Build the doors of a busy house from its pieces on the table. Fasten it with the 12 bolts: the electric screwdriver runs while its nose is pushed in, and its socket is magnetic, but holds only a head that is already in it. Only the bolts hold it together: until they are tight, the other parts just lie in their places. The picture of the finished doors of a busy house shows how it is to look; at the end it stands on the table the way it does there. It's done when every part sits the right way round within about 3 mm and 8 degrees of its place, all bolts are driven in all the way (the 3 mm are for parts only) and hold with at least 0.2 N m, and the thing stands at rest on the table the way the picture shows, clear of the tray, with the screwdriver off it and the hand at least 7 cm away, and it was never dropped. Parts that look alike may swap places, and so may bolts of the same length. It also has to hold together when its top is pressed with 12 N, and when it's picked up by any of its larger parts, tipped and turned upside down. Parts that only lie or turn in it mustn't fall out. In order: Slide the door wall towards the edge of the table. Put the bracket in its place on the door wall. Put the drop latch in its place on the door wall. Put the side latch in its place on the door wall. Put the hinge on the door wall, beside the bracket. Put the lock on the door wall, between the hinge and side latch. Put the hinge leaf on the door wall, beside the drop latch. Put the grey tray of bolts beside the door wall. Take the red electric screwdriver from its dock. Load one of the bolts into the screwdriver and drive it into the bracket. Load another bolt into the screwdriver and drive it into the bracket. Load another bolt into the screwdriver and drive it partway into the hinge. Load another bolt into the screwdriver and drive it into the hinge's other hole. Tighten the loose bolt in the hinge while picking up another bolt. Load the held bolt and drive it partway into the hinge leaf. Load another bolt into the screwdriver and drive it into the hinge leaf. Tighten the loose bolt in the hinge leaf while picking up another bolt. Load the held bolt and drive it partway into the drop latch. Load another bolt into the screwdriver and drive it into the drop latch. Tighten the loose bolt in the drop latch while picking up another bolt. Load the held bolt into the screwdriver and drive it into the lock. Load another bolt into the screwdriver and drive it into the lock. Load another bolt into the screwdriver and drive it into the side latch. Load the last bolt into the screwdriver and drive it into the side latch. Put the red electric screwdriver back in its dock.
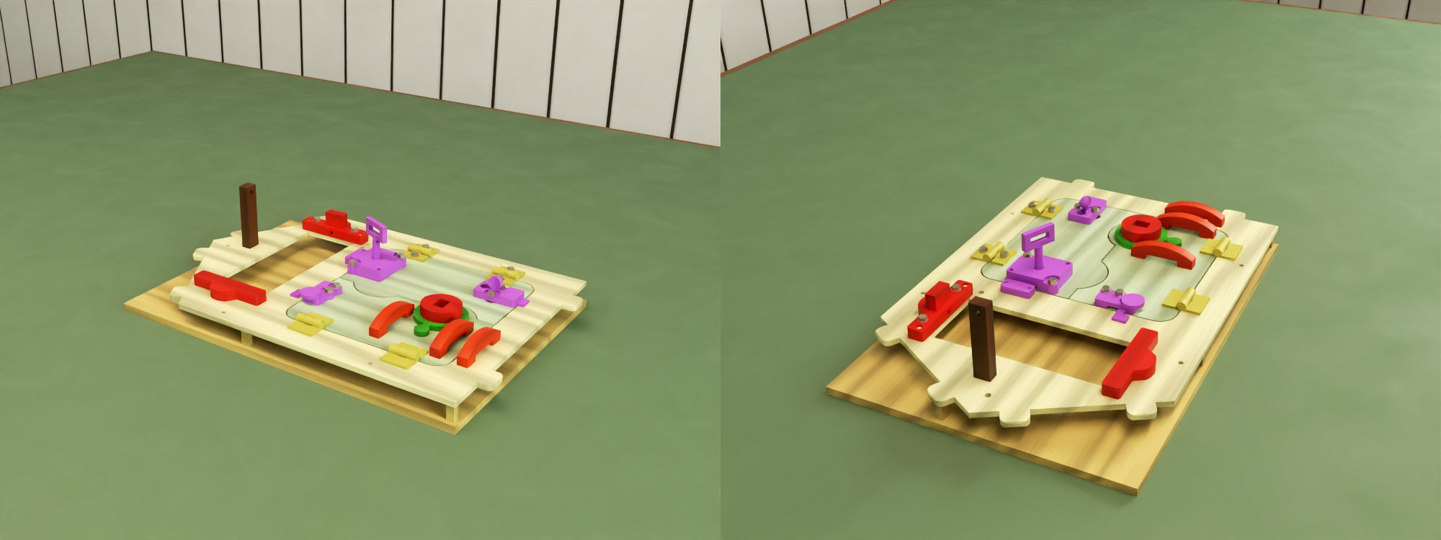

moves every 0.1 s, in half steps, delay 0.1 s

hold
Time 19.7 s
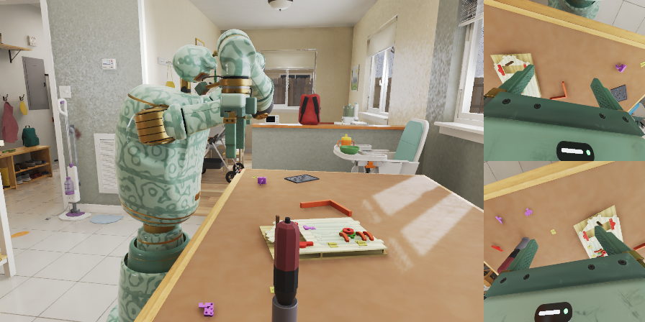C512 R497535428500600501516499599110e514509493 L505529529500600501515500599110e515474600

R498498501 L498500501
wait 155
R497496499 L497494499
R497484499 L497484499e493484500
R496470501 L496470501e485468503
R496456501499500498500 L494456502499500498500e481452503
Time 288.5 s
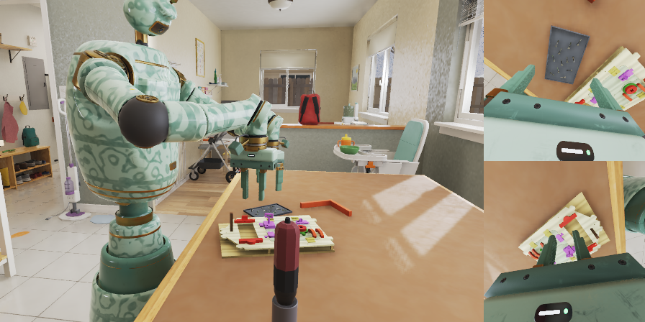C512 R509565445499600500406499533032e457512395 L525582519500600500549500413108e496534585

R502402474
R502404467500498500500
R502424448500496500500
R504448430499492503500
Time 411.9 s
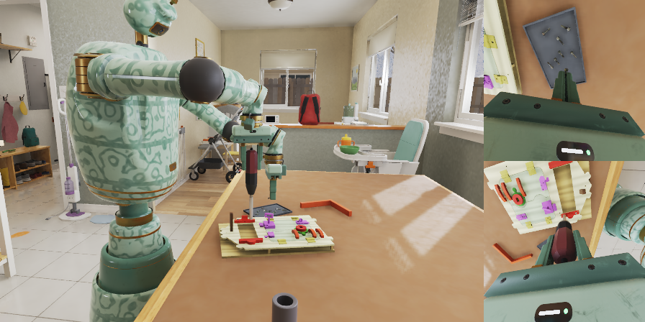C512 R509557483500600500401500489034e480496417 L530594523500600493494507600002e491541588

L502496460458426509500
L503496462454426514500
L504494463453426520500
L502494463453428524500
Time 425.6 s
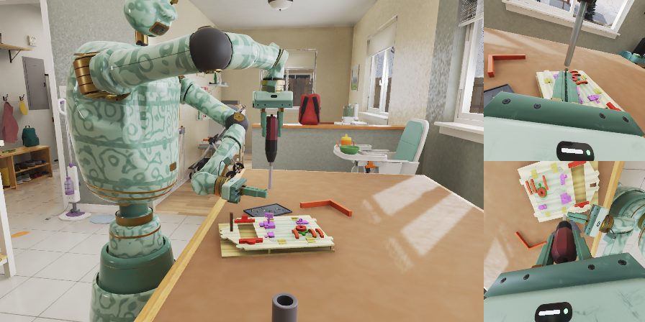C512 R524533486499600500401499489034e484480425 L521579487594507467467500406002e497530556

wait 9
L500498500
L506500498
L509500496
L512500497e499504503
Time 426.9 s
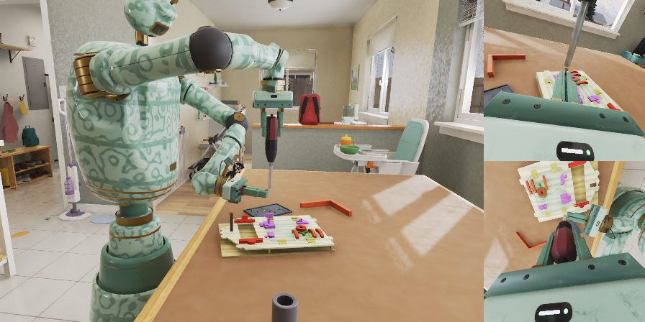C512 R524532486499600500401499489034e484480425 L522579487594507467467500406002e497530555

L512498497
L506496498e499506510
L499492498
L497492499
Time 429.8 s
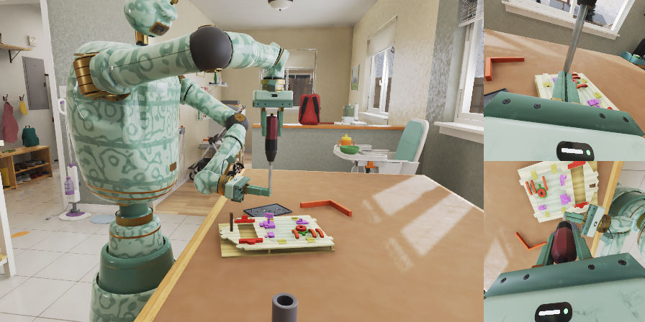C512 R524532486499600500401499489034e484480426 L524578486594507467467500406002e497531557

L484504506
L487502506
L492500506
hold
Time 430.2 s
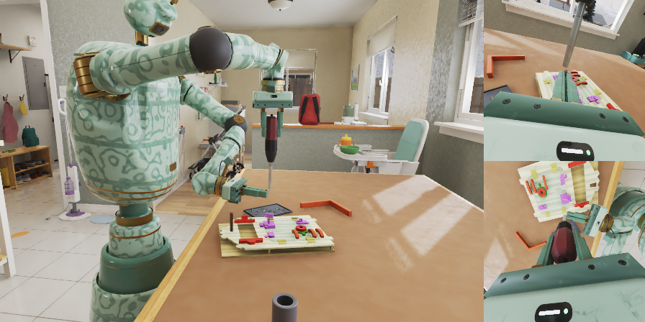C512 R524533486499600500401499489034e484480425 L521579487594507467467500406002e496533558

hold
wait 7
L500498500
L504500499
L511500498
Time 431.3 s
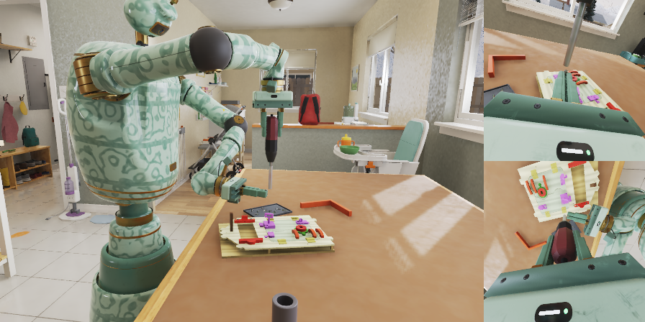C512 R524533486499600500401499489034e484480425 L521579487594507467467500406002e496533558

L512500497
L511500498
L504498499
L500494500
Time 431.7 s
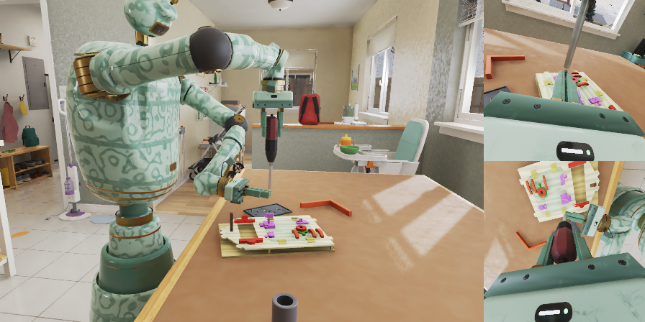C512 R524533486499600500401499489034e484480425 L524579487594507467467500406002e496532557

L500492500
L500490500
L498488501
L496488501
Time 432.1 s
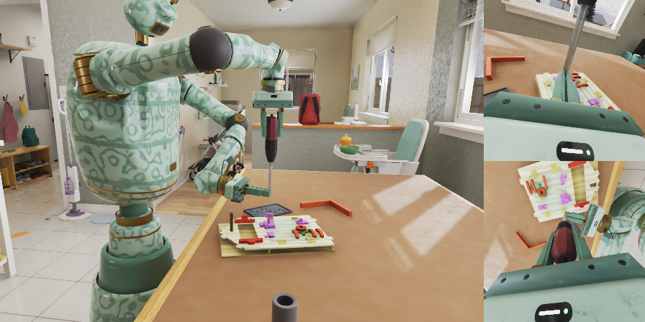C512 R524532486499600500401499490034e484480425 L524578487594507467467500406002e497531558

L497486499
L497486499
L500488500
L500488500
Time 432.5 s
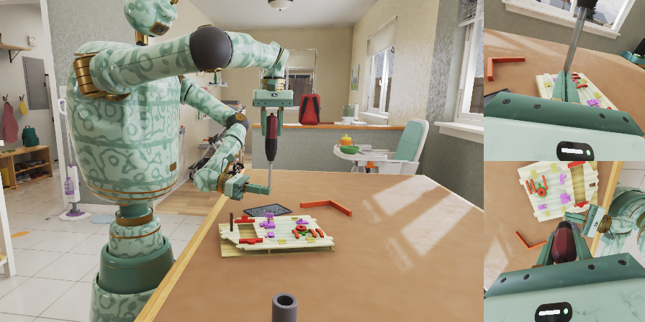C512 R524531486499600500401499490034e484479426 L524576487594508467467500405002e498530558

hold
hold
hold
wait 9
L497498499
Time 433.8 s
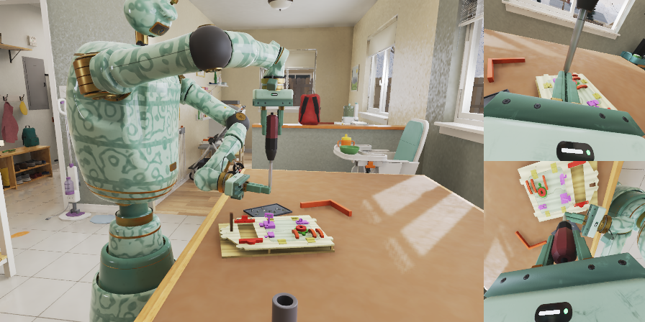C512 R524531486499600500401499490034e484479426 L524576487594508467467500406002e498530559

L497504499
L499510498
L500514500
L494512502499502498500
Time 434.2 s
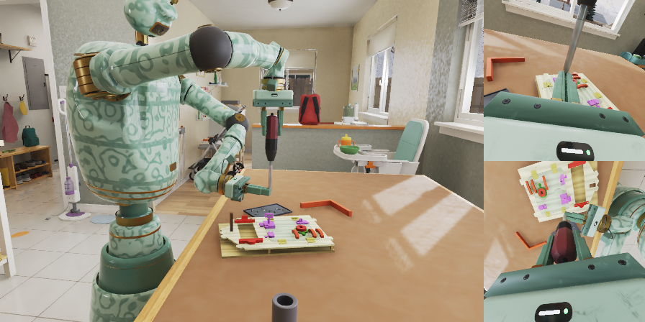C512 R524532486499600500401499490034e484479426 L524577487594507467467500405002e497531558

L487508506
L484504506
L484504506
hold
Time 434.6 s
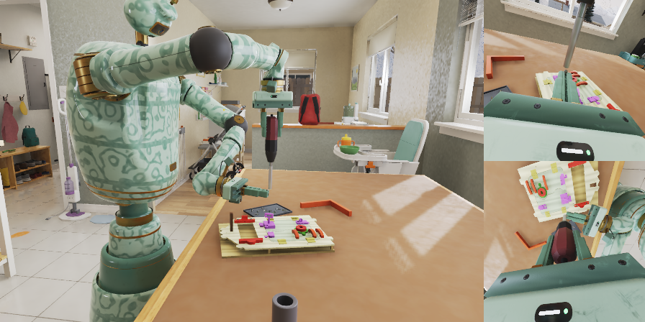C512 R524533486499600500401499489034e484480425 L522579487594506466466500406002e496533558

hold
hold
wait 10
L492498503
L484496506
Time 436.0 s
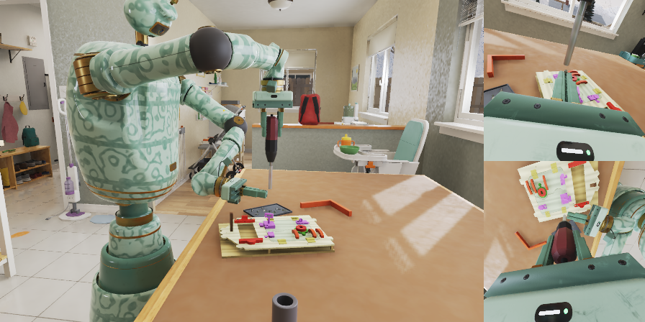C512 R524533486499600500401499489034e484480425 L521579488594506467466500406002e496534559

L479496512496498508500e502502511
L477496520488498518500
L488498529479494533500
L502504535471488551500
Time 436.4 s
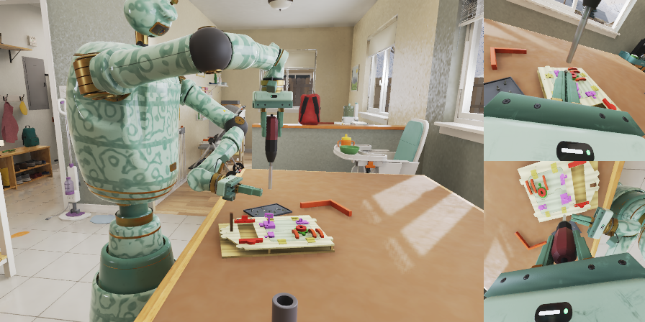C512 R524533486499600500401499489034e484480425 L517579492593516467469488406002e497533564

L511508538465484562500
L514510539464478568500e522464565
L516512538464472568500
L513512537468468567500
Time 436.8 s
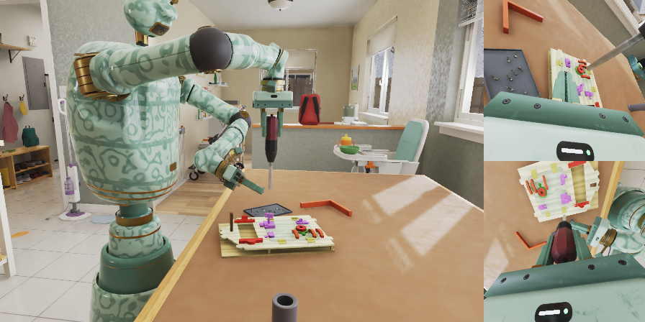C512 R524532486499600500401499489034e484480425 L519580498584546472492459409002e500529574

L512512540471462565500e508474555
L512508540474458566500
L510506539479452565500
L508504540482450563500
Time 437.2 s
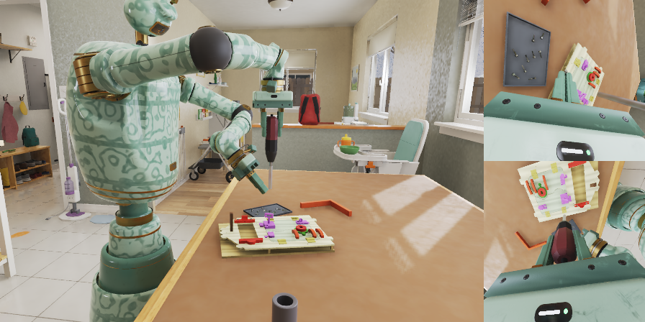C512 R524533486499600500401499489034e484480425 L522583507558580482546450427002e502523587

L508504540488446561500
L508504540492442560500
L507506539499442556500
L507508539504442553500
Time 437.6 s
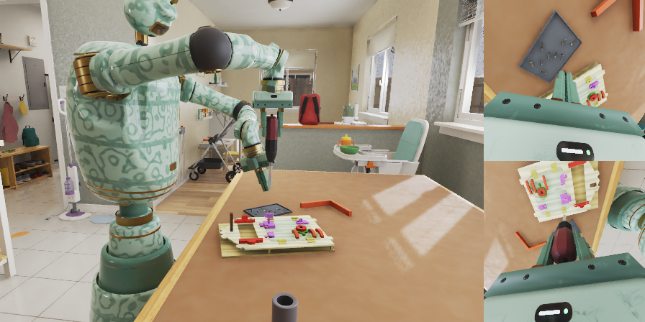C512 R524533486499600500401499490034e484480425 L524584516525597493587475457002e503519591

L511520541506450544500
L515536540505462533500
L513552534503478519500
L511558527503490508500
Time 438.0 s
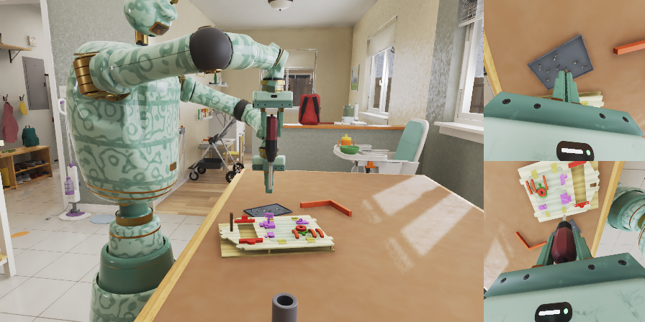C512 R524533486499600500401499489034e484480425 L527590523502600500598498482002e503519590

L506554516
L502546506
L499534503
L498524501
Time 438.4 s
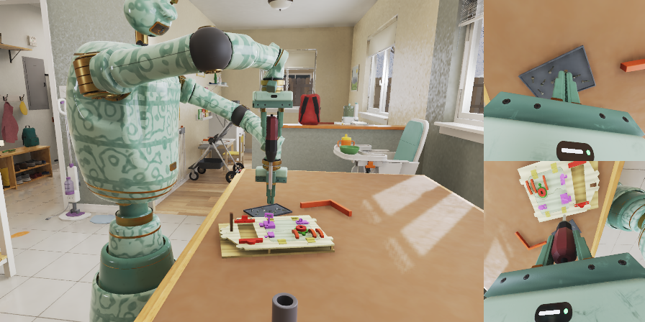C512 R524532486499600500401499489034e484480425 L528600525500600501599500484002e501524589

L498516501
L497510499
hold
L498502501500500500515
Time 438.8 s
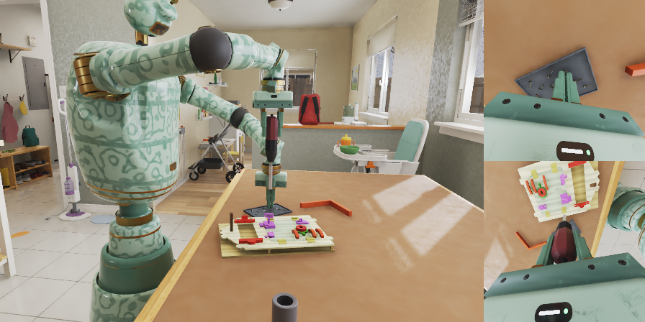C512 R524533486499600500401499489034e484480425 L528604526500600501599500484002e500526589

L498500501500500500507
L498500501
hold
hold
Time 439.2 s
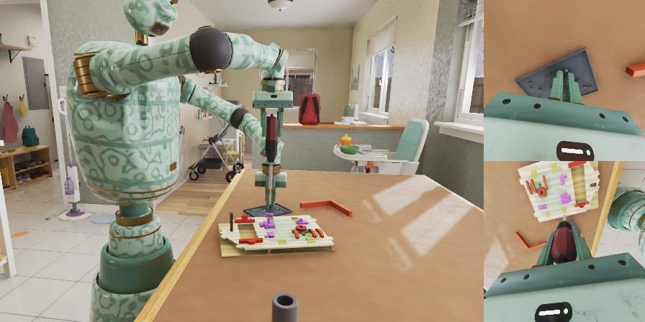C512 R524533486499600500401499489034e484480425 L528604526500600501599500484007e500527589

hold
L498496501
L498492501
L498486501
L499484498
L499486498
